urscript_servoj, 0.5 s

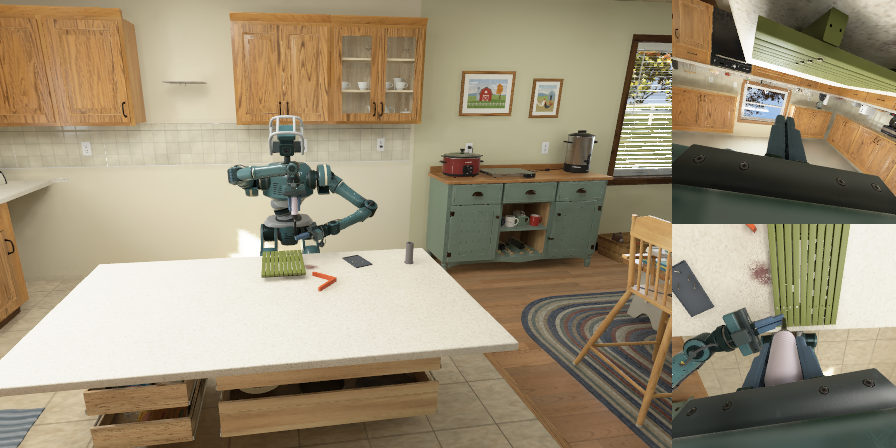R joints 106 11 -86 86 -75 98 -114, 437 15 1036, 1 1 -100, 18 -98 0, 33. L joints 43 51 -70 108 -33 20 -92, 436 26 880, 26 -96 -13, 97 26 0, 1. Torso joints 335. Base. Camera 2499 -85 1568, -95 14 -29, 15 99 0
servoj([1.8456, 0.1989, -1.4925, 1.4991, -1.3137, 1.7096, -1.9909]) # right
rq_move(178) # right
servoj([0.7506, 0.8836, -1.2249, 1.8934, -0.5746, 0.3434, -1.6138]) # left
rq_move(252) # left
set_torso([0.335])
set_base([0.000, 0.000, 0.0000])

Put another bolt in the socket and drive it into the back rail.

servoj([1.8565, 0.1886, -1.4878, 1.4809, -1.3024, 1.7269, -1.9938]) # right
rq_move(252) # right
servoj([0.7378, 0.8815, -1.2080, 1.8940, -0.5662, 0.3492, -1.6237]) # left
rq_move(254) # left
